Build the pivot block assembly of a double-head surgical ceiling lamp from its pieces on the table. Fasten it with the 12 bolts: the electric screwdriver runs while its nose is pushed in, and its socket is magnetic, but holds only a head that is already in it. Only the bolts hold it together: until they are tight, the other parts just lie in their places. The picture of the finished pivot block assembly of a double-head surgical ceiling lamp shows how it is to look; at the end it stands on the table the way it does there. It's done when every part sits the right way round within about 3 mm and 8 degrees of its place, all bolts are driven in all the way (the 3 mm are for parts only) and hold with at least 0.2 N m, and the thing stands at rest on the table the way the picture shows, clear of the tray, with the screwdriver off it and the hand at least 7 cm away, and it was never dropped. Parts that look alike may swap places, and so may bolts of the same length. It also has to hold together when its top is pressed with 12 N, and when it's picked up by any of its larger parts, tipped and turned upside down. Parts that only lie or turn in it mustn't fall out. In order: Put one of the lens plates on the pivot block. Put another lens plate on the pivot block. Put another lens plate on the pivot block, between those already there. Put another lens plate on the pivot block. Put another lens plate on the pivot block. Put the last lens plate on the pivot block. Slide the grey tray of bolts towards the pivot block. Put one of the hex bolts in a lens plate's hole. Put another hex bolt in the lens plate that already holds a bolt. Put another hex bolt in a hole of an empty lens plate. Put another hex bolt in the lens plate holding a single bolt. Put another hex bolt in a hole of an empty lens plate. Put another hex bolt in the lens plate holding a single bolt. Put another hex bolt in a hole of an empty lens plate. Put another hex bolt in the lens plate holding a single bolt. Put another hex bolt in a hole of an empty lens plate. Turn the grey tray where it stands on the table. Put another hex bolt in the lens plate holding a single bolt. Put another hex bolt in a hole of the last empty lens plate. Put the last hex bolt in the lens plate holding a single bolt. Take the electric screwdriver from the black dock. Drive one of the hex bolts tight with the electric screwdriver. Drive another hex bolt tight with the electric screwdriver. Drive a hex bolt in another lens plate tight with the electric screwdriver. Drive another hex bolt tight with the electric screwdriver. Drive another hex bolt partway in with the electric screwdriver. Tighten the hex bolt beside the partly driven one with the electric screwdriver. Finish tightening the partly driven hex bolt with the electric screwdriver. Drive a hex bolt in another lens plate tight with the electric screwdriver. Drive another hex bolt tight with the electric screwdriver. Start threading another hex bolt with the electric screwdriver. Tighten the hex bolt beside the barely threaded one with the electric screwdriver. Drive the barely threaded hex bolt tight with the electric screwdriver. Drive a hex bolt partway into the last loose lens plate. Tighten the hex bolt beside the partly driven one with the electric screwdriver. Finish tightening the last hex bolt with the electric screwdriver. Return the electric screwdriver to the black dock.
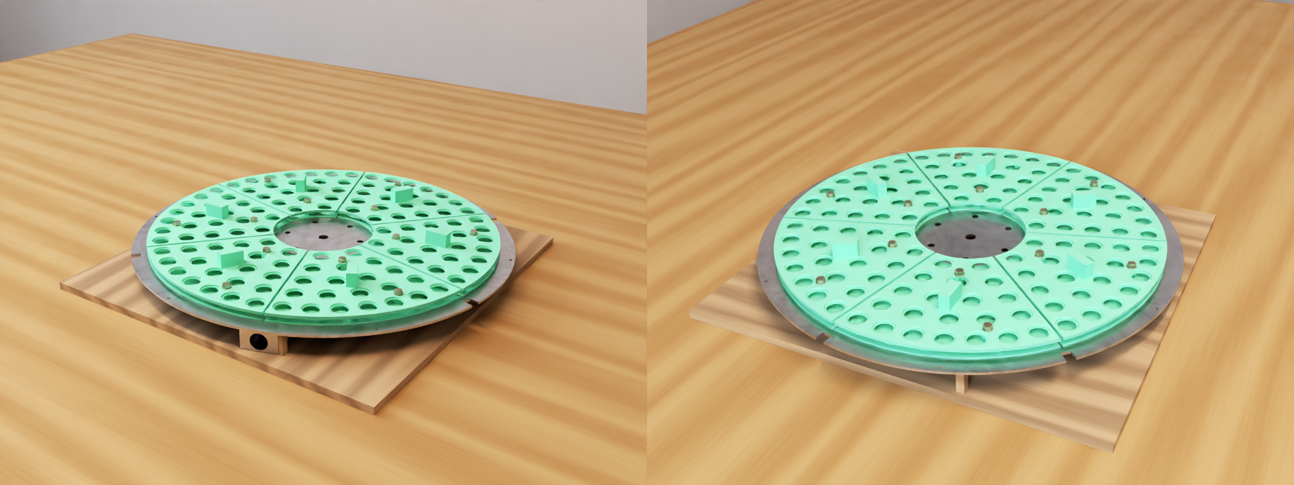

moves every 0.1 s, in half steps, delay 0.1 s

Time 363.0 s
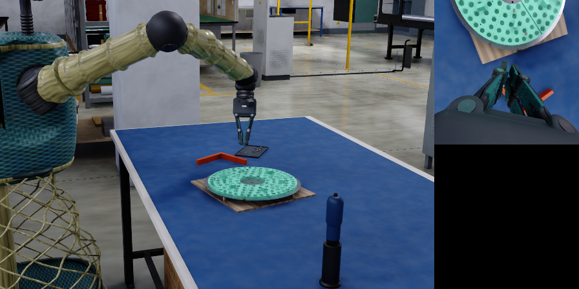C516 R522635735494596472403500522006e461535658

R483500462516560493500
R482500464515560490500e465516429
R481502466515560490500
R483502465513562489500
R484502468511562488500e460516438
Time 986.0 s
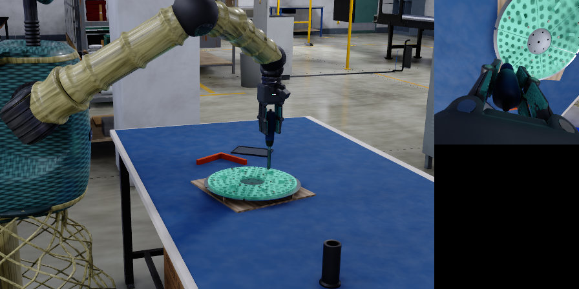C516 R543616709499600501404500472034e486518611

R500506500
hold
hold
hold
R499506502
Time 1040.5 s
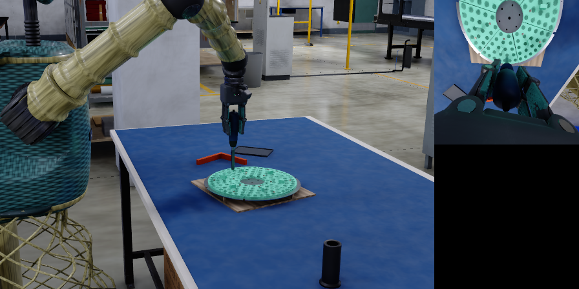C516 R513617709499600501404500472034e477507607

R498504499
hold
hold
hold
hold
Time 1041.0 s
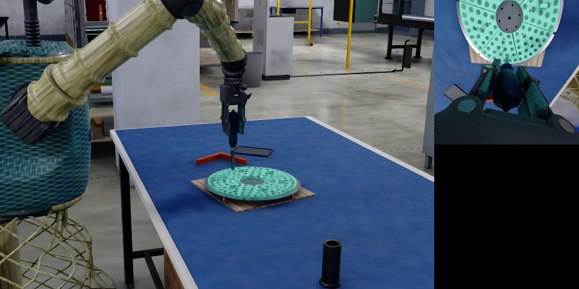C516 R513617709500600501404500472034e477507606

hold
hold
hold
hold
hold
hold
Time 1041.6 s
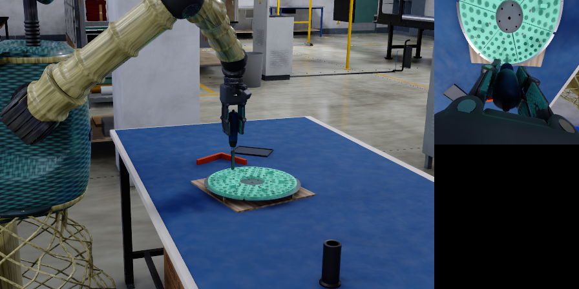C516 R513617709500600501404500472034e477507606

hold
hold
hold
hold
R500502500
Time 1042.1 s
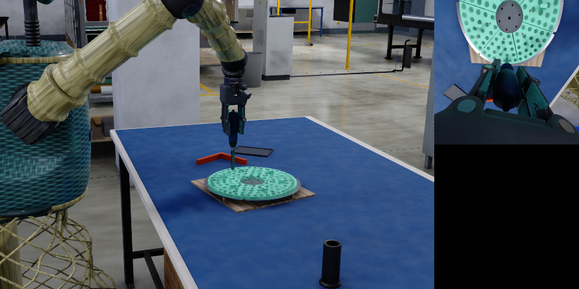C516 R513617709500600501404500472034e477507606

R500498500
R500498500
R500498500
R499496502
hold
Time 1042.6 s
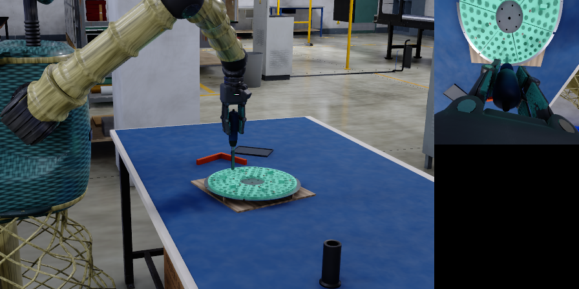C516 R513616709500600501404500472034e477507606

R500494500
hold
R500492500
hold
R500494500
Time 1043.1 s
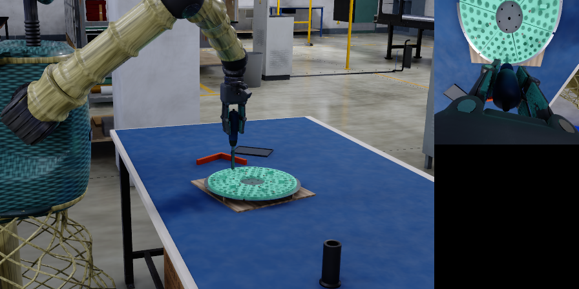C516 R513616709499600501404500472034e477507606

R500494500
hold
hold
hold
hold
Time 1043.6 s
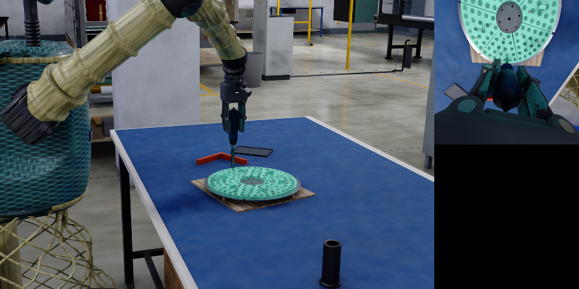C516 R513615709499600501404500472034e477507606

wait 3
R500496500
R500494500
R499490502
R500488500
R506484494
R511482488
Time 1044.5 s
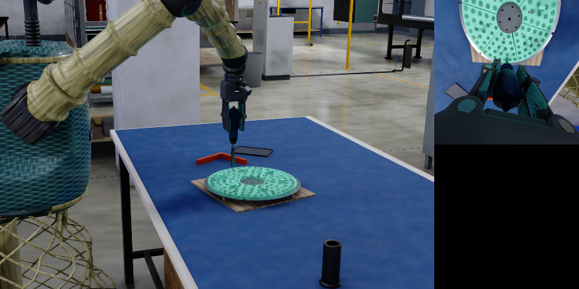C516 R513613709499600501404500472034e476506605

R518482480
R525484477
R526488476e502508476
R523492476
R522498478
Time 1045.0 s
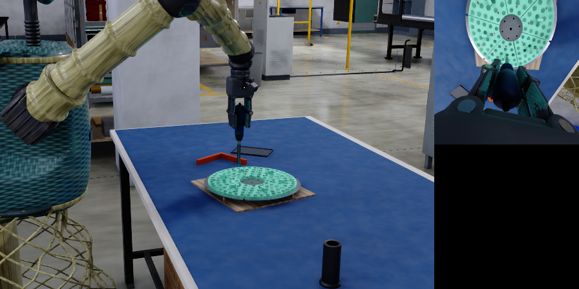C516 R519610703499600501404500472034e476507600

R520504481
R513508489
R505510496
R500508500
R500506500
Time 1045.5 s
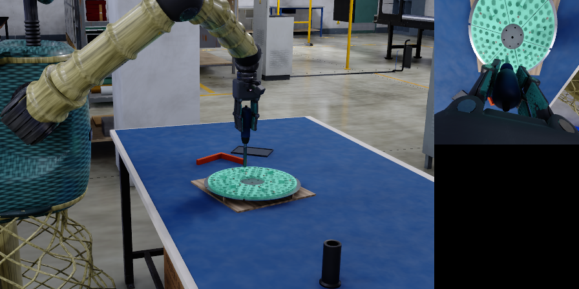C516 R523612700499600501404500472034e477508598

hold
R498500499
hold
hold
hold
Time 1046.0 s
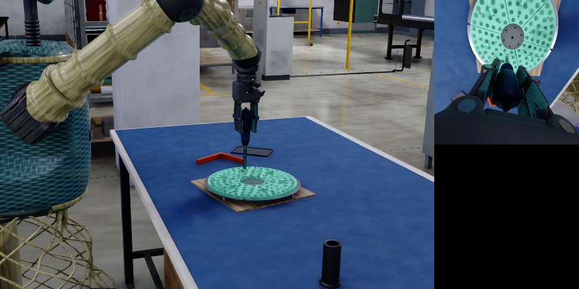C516 R523613700499600501404500472034e477509598

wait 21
R501500498502500501500
R503502490504500500500
R506504482508500502500
R508504479510500503500
R507504481510500503500
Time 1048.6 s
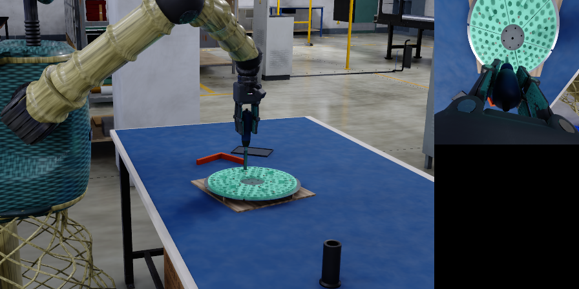C516 R523614697498600505404500472034e477511592

R506504485508500502500e505520468
R502504492
R500504496
R498502499
hold
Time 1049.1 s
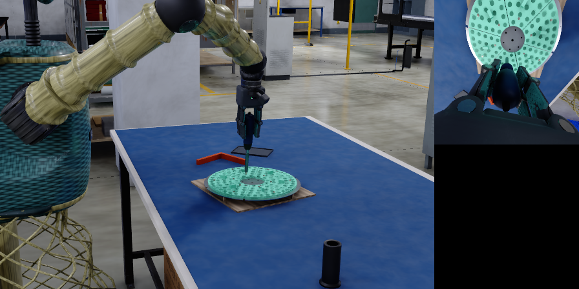C516 R525615694497599510404500472034e478514588

R501502498
hold
hold
R499502502498500499500
R497502505495500497500
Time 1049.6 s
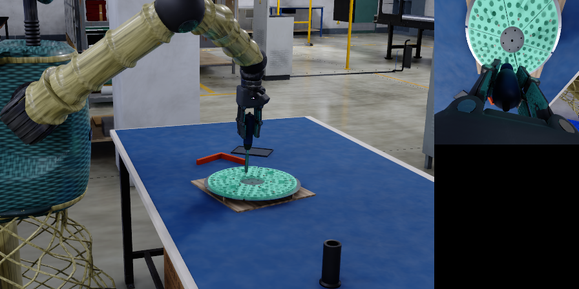C516 R525615694497599510404499472034e478514588

R494502510490500497500
R494502515490500497500
R494502515490500497500
R494502510492500498500
hold
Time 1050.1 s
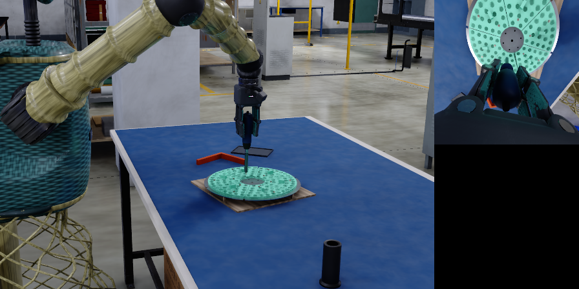C516 R523615697500600502404500472034e477510596

hold
hold
hold
hold
hold
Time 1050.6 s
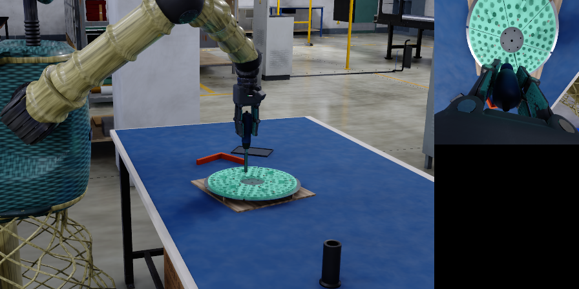C516 R523615697500600501404500472034e477509596

hold
hold
hold
hold
hold
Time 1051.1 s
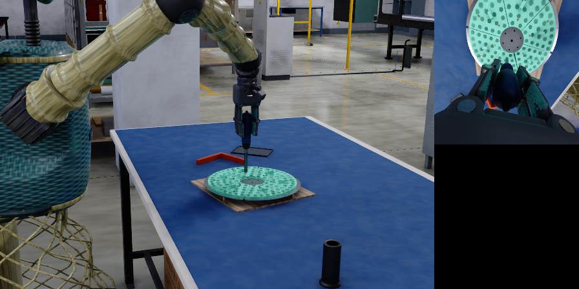C516 R523615697500600501404500472034e477509596

hold
hold
hold
hold
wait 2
R499500502
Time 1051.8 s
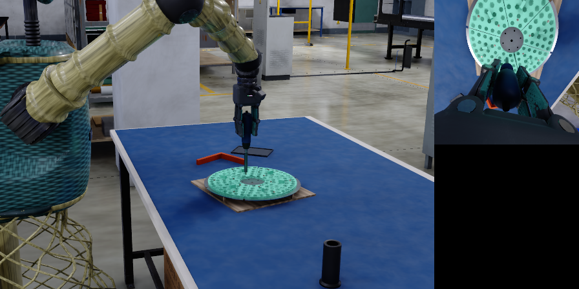C516 R523615697500600501404500472034e477509596

R499498502
hold
R500496500
R499496502
R499494502
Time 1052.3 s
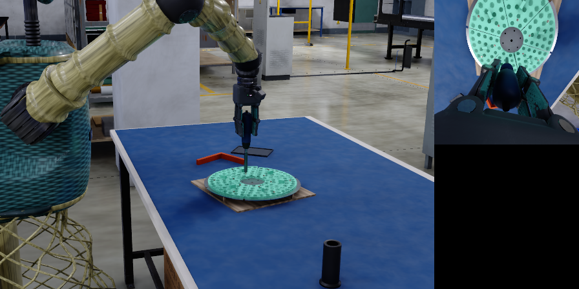C516 R523615697500600501404500472034e477509596

R500494500
hold
R502496501
R502494501
hold
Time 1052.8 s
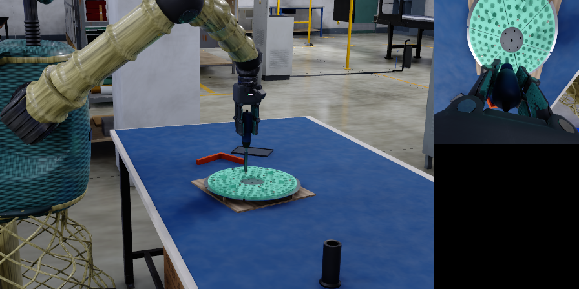C516 R523614697499600501404500472034e477509596

R497494501
hold
hold
R500498500
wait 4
R500496500
R500494500
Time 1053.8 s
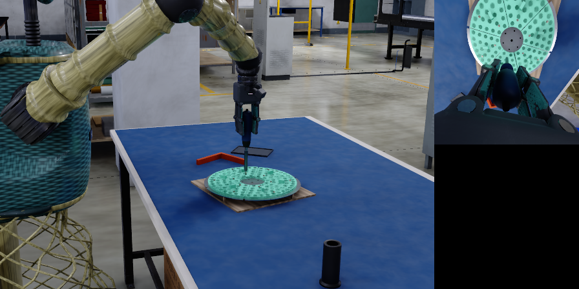C516 R523613697500600501404500472034e477509596

R499490502
R498486503
R497484505e499502497
R498488508
R500492507
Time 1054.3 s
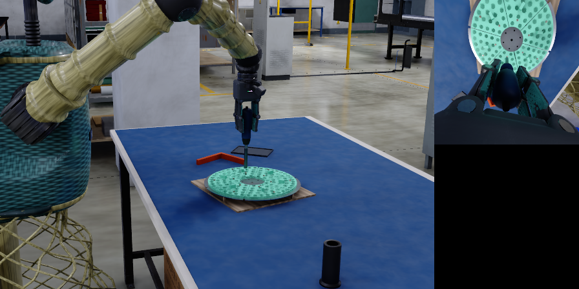C516 R523611698500600501404500472034e476509596

R499494509
R498498508
R499504506
R500508504
R498508503
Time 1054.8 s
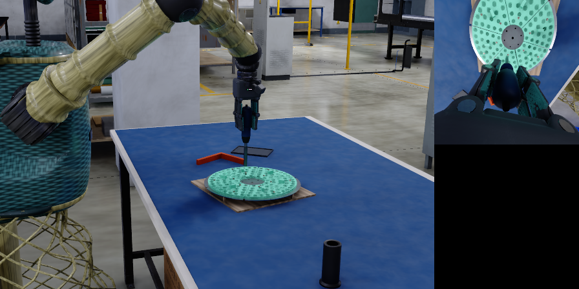C516 R523611700500600501404500472034e477509598

R499506502
R500504500
hold
hold
R497498501
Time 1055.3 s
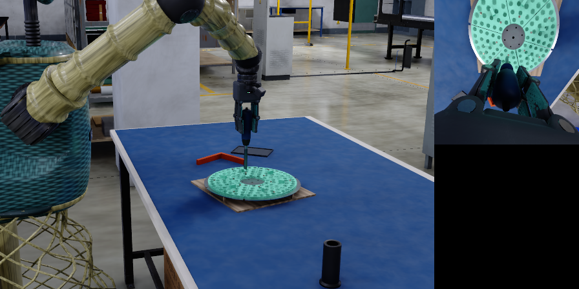C516 R523613700500600501404500472034e477509598

hold
hold
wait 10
R498498496503500499500
R496500491505500496500
R493502484506500494500
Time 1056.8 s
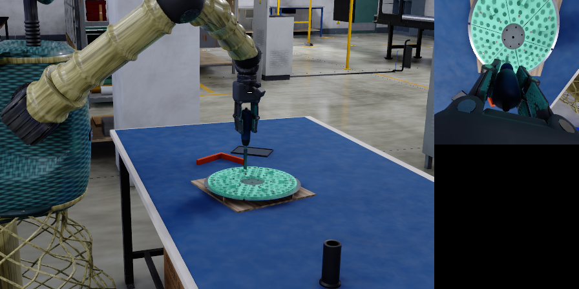C516 R523613700500600502404501472034e477509596

R492502482508500493500
R494504483508500493500
R494504483506500494500
R495502488505500496500
R495502497
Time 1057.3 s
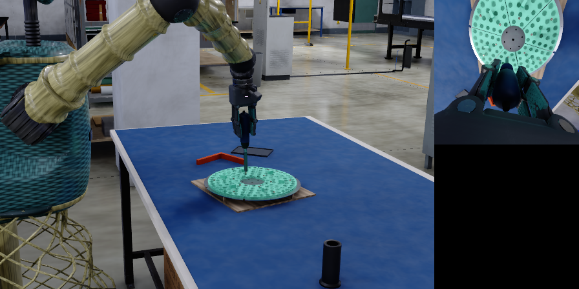C516 R521615695506599509404508472034e474508589

R498502499
hold
hold
R498500499
R498500499
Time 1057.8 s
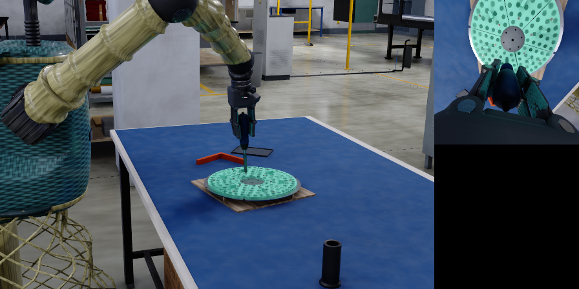C516 R521615695506599510404509472034e474508588

R498500499
R498500499
R498500499
R501500503496500502500
R503500506494500506500
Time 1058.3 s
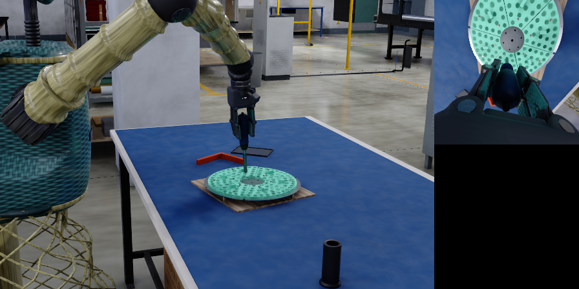C516 R521615694506599509404509472034e474508589

R507498511494500506500
R509496512494500506500
R509496512494500506500
R508498509494500506500
R505498507495500504500
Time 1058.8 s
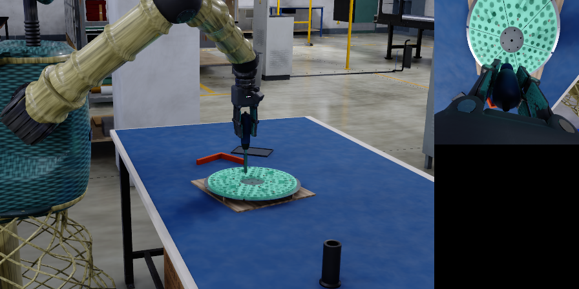C516 R523615697501600503404501472034e477509595

hold
hold
hold
hold
hold
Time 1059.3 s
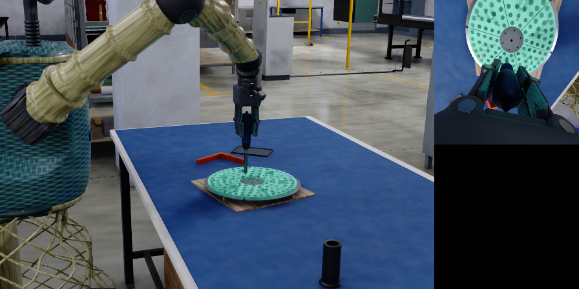C516 R523615697499600501404500472034e477510596

hold
hold
hold
hold
hold
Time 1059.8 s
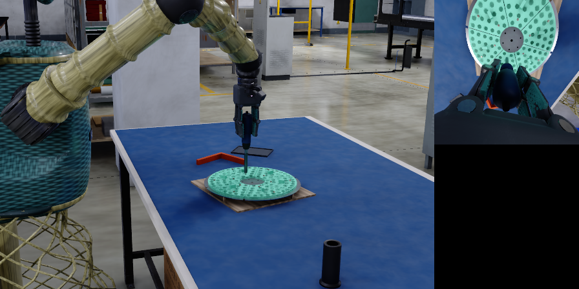C516 R523615697499600501404500472034e477510596

hold
hold
hold
hold
hold
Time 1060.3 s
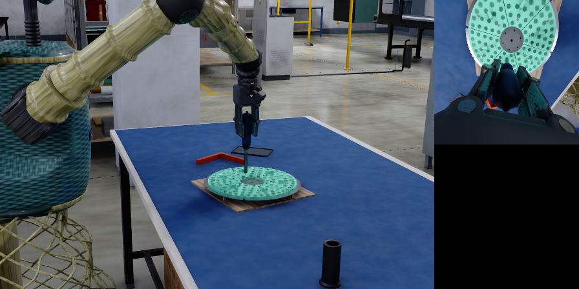C516 R523615697499600501404500472034e477510596

R500500500
R500502500
R500502500
hold
hold
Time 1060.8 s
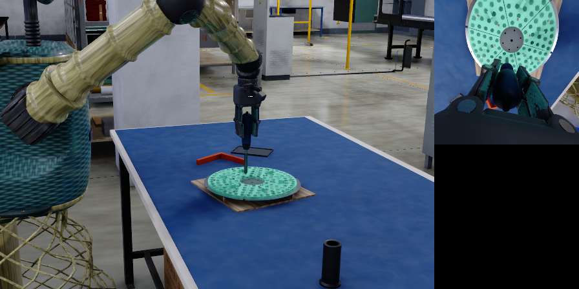C516 R523616697499600501404500472034e477510596

R501502498
hold
R499504497
R498504499e505506496
R499506502
R499508502
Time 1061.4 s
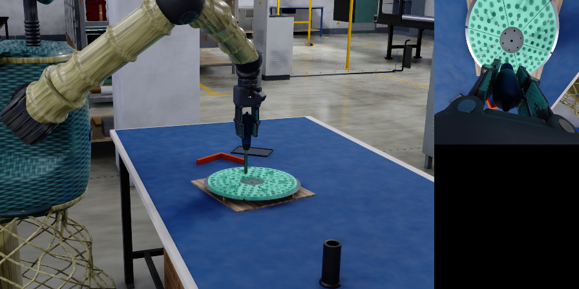C516 R523616697500600502404500472034e478511596

R499508502
R499506502
hold
hold
hold
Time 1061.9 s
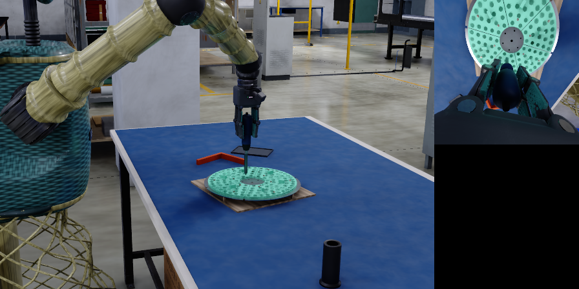C516 R523616697500600501404500472034e478511596

hold
hold
R500506500
hold
hold
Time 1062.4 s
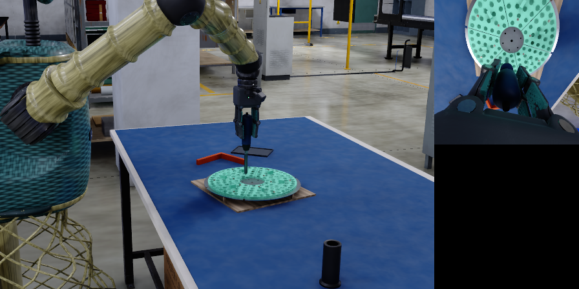C516 R523616697500600501404500472034e478511596

hold
hold
R499506502
hold
hold
